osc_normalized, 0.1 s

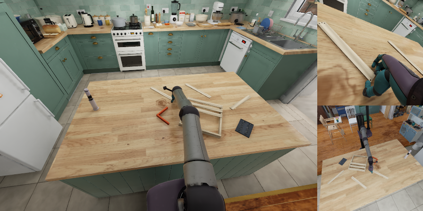R 861 -102 2, 8 15 -99, 88 -48 0, 29, tips 16 16 107, 16 77 107, 6 43 75, -10 40 66, -22 39 60. Base. Camera 25 143 790, 70 -9 -71, -13 -99 0

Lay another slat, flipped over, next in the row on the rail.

[-0.001, 0.002, -0.006, 0.000, 0.000, 0.000, 0.40, 0.000, 0.000, 0.000, 0.000, 0.000, 0.000, 0.000, 0.000, 0.000, 0.000, 0.000, 0.000, 0.000, 0.000, 0.000, 0.000, 0.000, 0.000]
